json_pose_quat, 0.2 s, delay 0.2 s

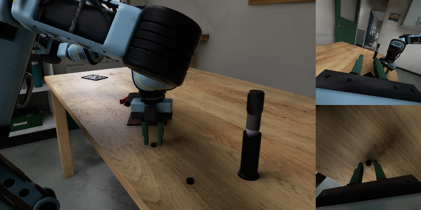R 375 -236 20, 0 0 -100, 81 -58 0, 30. L 489 32 240, 28 -96 0, -96 -28 0, 30. Base. Camera 50 -855 356, 46 83 -31, 87 -49 -2
{"right": {"position": [0.375, -0.236, 0.020], "rotation": [0.000, 0.890, 0.456, 0.002], "gripper": 0.030}, "left": {"position": [0.489, 0.032, 0.240], "rotation": [0.425, 0.566, -0.426, 0.564], "gripper": 0.030}, "base": [0.000, 0.000, 0.000]}

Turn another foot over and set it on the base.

{"right": {"position": [0.375, -0.236, 0.013], "rotation": [0.001, 0.890, 0.456, 0.002]}, "left": {"gripper": 0.029}}
